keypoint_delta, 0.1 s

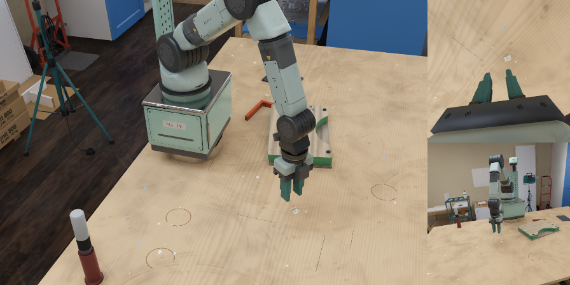R 171 891 990, 0 100 0, 85 0 53, 32. Camera 1749, -3 58 81, 100 5 0

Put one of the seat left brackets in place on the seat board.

R515521523504501494497501505
